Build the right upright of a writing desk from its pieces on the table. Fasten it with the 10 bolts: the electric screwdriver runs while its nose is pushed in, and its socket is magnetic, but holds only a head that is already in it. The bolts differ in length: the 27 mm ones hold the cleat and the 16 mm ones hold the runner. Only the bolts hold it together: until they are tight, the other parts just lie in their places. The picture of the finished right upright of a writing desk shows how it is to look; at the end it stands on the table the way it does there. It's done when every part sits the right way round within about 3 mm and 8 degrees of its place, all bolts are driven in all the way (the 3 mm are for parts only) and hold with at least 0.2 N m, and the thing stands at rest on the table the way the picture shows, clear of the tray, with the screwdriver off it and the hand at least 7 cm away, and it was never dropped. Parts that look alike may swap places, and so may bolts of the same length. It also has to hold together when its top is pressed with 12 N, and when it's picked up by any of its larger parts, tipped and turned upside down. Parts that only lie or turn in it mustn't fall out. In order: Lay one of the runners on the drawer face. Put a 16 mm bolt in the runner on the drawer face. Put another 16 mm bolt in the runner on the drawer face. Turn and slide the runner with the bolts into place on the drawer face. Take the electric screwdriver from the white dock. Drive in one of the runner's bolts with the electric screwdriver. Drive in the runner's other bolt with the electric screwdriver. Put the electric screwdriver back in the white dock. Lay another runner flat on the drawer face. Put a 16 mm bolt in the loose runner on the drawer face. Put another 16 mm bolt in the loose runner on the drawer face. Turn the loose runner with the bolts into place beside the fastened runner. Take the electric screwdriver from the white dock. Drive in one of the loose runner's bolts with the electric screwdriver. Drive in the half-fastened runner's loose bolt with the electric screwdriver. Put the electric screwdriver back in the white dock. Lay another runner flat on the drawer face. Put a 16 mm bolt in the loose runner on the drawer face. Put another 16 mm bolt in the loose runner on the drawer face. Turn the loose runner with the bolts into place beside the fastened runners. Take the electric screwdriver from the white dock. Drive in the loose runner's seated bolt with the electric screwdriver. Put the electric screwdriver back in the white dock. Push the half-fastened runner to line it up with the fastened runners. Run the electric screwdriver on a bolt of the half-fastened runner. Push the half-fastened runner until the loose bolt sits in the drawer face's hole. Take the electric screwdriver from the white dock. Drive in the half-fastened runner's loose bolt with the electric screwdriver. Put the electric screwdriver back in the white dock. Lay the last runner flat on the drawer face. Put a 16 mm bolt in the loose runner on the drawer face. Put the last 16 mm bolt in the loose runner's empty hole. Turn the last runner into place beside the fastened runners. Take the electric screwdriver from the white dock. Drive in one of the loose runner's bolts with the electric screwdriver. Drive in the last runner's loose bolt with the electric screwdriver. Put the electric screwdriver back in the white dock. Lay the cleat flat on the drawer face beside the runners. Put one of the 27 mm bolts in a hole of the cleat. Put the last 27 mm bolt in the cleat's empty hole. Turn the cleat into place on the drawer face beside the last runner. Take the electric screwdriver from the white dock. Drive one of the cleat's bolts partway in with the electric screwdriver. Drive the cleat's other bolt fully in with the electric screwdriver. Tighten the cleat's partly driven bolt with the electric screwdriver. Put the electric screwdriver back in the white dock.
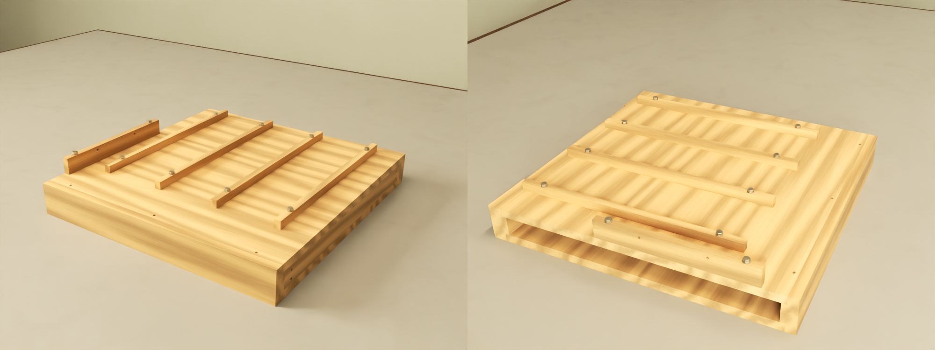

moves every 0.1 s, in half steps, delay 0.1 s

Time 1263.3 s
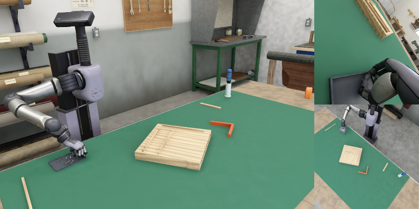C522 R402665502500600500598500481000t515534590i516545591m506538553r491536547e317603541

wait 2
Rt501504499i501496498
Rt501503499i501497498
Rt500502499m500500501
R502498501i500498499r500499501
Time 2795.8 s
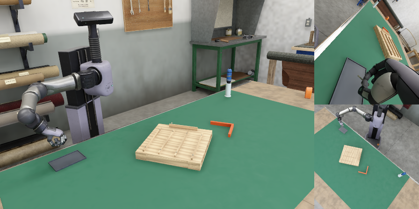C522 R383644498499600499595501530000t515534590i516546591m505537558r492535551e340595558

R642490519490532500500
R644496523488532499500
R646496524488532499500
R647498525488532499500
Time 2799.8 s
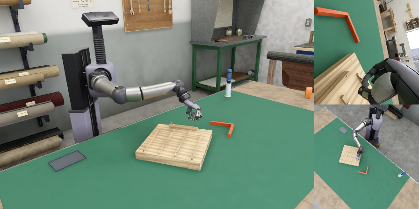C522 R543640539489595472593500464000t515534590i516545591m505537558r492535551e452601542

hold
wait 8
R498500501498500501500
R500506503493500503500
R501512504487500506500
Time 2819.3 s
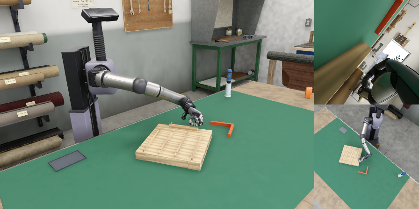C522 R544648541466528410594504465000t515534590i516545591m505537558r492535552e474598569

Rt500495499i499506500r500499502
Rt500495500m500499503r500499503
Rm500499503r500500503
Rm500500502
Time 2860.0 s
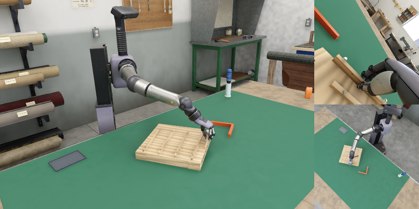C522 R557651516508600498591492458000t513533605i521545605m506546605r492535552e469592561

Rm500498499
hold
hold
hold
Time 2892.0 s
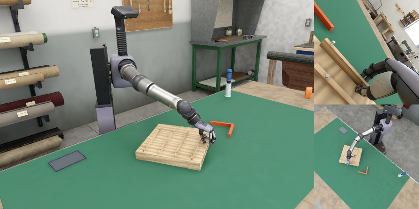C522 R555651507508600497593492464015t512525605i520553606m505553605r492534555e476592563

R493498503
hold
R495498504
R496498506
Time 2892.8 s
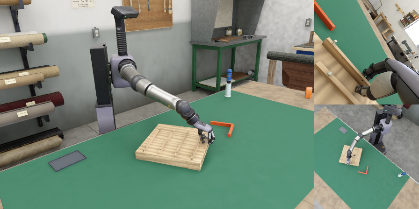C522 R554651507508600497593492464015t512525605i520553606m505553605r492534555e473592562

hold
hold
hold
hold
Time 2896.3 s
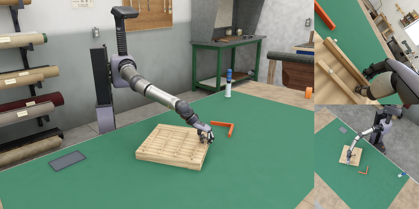C522 R553652507508600497593492464015t512525605i520553606m505553605r492534555e472592562

hold
hold
hold
hold
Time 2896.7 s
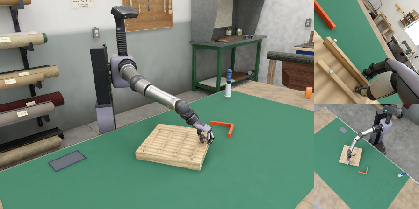C522 R553652507508600497593492464015t512525605i520553606m505553605r492534555e472592562

hold
hold
hold
hold
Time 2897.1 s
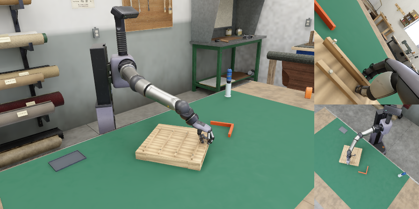C522 R553652507508600497593492464015t512525605i520553606m505553605r492534555e472592562

hold
hold
hold
hold
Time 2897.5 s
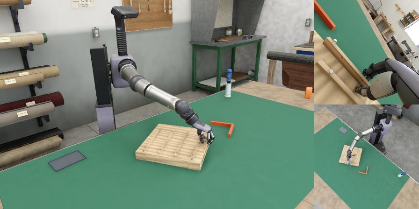C522 R553652507508600497593492464015t512525605i520553606m505553605r492534555e472592562

hold
hold
hold
hold
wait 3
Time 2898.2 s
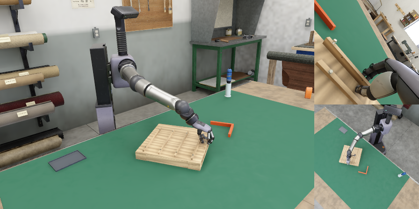C522 R553652507508600497593492464015t512525605i520553606m505553605r492534555e472592562

hold
hold
hold
hold
R497496503
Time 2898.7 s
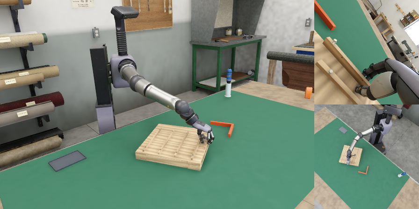C522 R553652507508600497593492464015t512525605i520553606m505553605r492534555e472592562

hold
hold
hold
hold
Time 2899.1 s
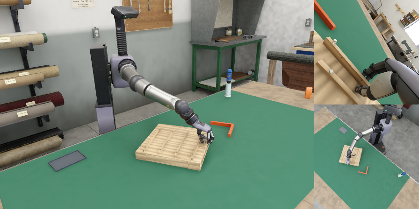C522 R553651507508600497593492464015t512525605i520553606m505553605r492534555e472592562

hold
hold
hold
hold
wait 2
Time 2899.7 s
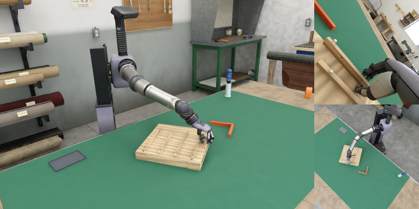C522 R553651507508600497593492464015t512525605i520553606m505553605r492534555e472592562

hold
hold
hold
hold
hold
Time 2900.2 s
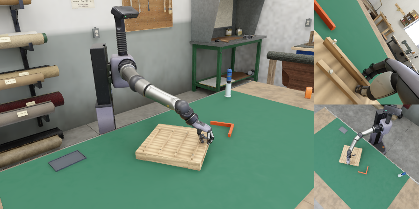C522 R553651507508600497593492464015t512525605i520553606m505553605r492534555e472592562

hold
hold
hold
hold
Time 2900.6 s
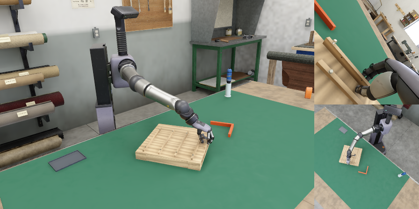C522 R553651507508600497593492464015t512525605i520553606m505553605r492534555e472592562

hold
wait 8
R499496503
R501492502
R503484501
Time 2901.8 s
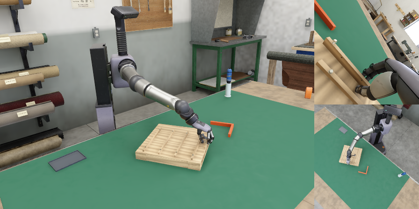C522 R553651507508600497593492464015t512525605i520553606m505553605r492534555e472592562

R503470503
R502460504
R499456503
R497460503
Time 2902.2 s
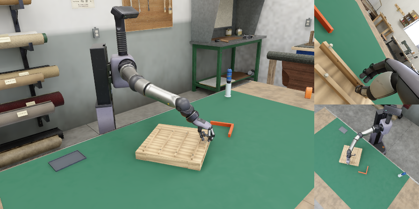C522 R553647507508600497593492464015t512525605i520553606m505553605r492534555e471591562

hold
hold
hold
hold
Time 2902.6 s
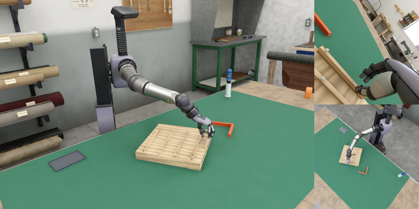C522 R553643507508600497593492464015t512525605i520553606m505553605r492534555e470591561

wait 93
R499482503
R500456504
R500422504
R498390505
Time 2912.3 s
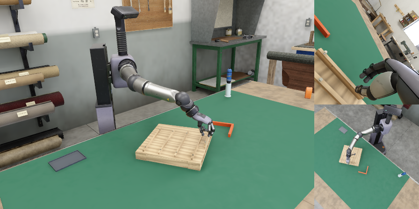C522 R553640507508600497593492464015t512525605i520553606m505553605r492534555e470591561

R498372505
R498362505
R498368505t500494500i500507500m500507500
R499380503t500485500i500515500m500515500
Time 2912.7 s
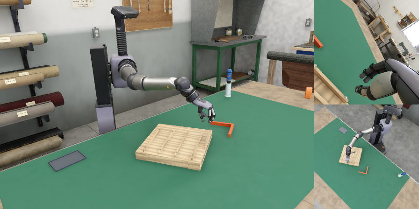C522 R553621508508600497593492465015t512525605i520553606m505553605r492534555e469589561

R499406503t500478500i500523500m500522500
R499442503t500474500i500526500m500526500
Rt500477498i499520499m500523500
Ri499511498
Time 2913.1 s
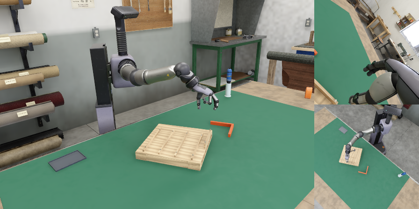C522 R553607508508600497593492464067t512500605i520581607m505579606r492534555e473584562

Ri500506498
hold
hold
B501500500
B505503500
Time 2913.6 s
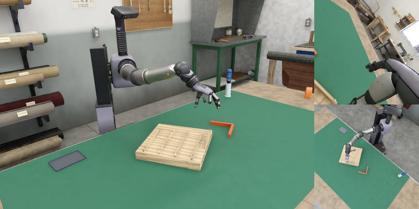C522 R553606508508600497593492464081t512490603i520588605m505590606r492534555e473583562

B511507500
B519511500
B526515500
B533519500
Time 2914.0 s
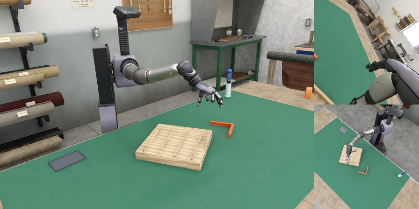C522 R558606512508600497593492464081t512490603i520588605m505590606r492534555e477584566

B539522499
B545525499
R502498504 B549528500
B553530500
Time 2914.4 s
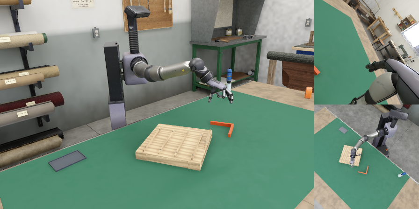C522 R574606524508600497593492464081t512490603i520588605m505590606r492534555e492584577

B557532499
B559534499
B561535500
B561535500
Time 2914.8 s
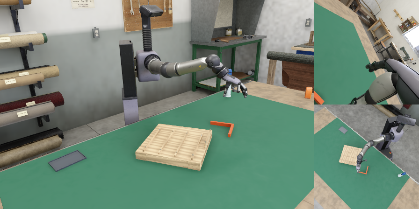C522 R596606542508600497593492464081t512490603i520588605m505590606r492534555e514583594

B561534499
B560534499
B558533500
B555531500
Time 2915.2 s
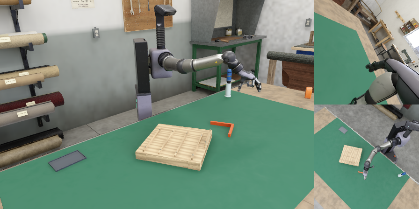C522 R620606560507600497593492464081t512490603i520588605m505590606r492534555e538583613

B551529500
B547527499
B542524499
B536520500
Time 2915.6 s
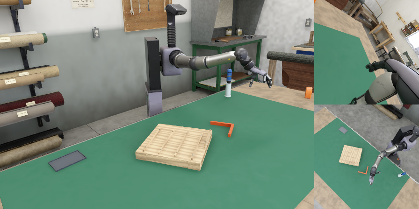C522 R640606575507600497593492464081t512490603i520588605m505590606r492534555e558583629

B529516500
B523513500
B516509500
B508505500
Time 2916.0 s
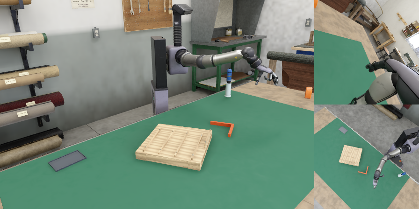C522 R651606584507600497593492464081t512490603i520588605m505590606r492534555e570583638

hold
hold
hold
hold
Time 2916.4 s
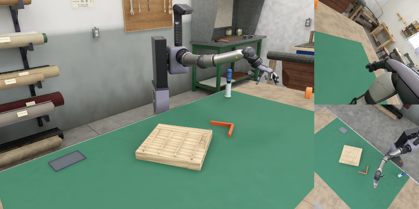C522 R651606584508600497593492464081t512490603i520588605m505590606r492534555e572583640

hold
hold
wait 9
R494496516504498498500
R485490540512494497500
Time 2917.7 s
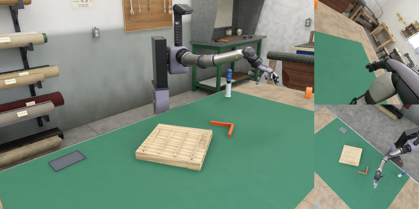C522 R652606585508600497593492464081t512490603i520588605m505590606r492534555e572583640

R474486569522490495500
R462482596531488490500
R456480612535484491500
R454478622539484489500
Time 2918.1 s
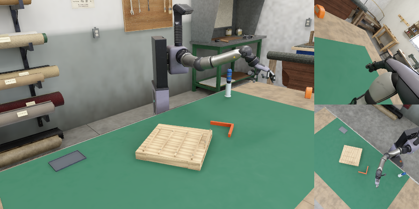C522 R649605593510599506594492467081t512490603i520588605m505590606r492534555e565588638

R456476625542482490500
R457476629542482490500
R458476631544480491500
R458478631547480492500
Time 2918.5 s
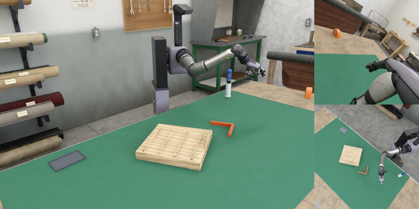C522 R642601613515595527596493474081t512490603i520588605m505590606r492534555e556597637

R458476631550478493500
R459476628552478494500
R462476629555476495500
R464476628555476495500
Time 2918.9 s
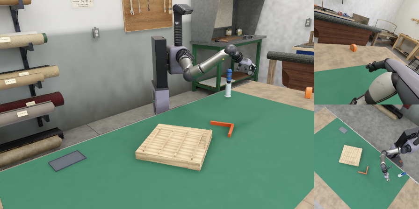C522 R636597633515584552598494483081t512490603i520588605m505590606r492534555e549604638

R471476630557476496500
R476476632561474499500
R483476633564472500500
R489476632564472502500
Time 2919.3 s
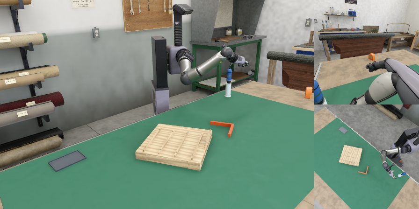C522 R630593654508565575600495493081t512490603i520588605m505590606r492534555e545610639

R498476632565472503500e503532512
R508478635567472507500
R517478635565474508500
R522476632564474511500
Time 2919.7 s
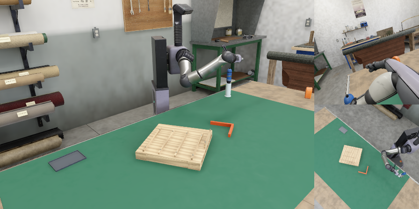C522 R629588675495536593600496507081t512490603i520588605m505590606r492534555e545615641

R526478620557478509500
R523482599548482509500
R519488577536486508500
R514492555525490506500
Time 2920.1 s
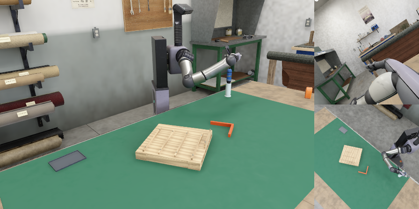C522 R632584694481505598598497519081t512490603i520588605m505590606r492534555e550615641

R510494537515494504500
R505496522
hold
R501498506503500501500
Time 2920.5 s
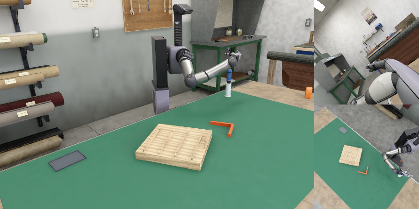C522 R634583701476493597597497524081t512490603i520588605m505590606r492534555e553615641

hold
hold
hold
Rt501500500i500501500
Rt518511502i500496500m500498499r500500501
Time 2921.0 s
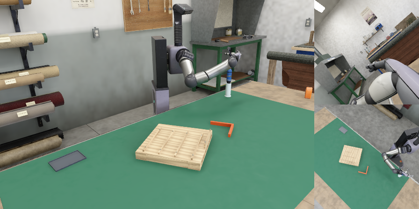C522 R634582702476492597597497524081t512490603i520588605m505590606r492534555e553615641

Rt542537496i499487497m499492497r499501509
Rt548563480i499480489m499487493r498511521
Rt526577464i500486485m499485489r498524529
Ri500493487r498527522
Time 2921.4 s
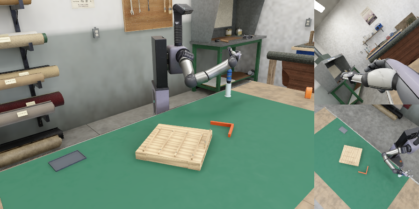C522 R634582702476492597597497524028t560533595i519570599m504578601r491538570e553615641

Rt491531481i500500493m500495495r499520512
Rt492512493i500501497r500511505
Rt495506497r500506502
Rt497503498r500504501
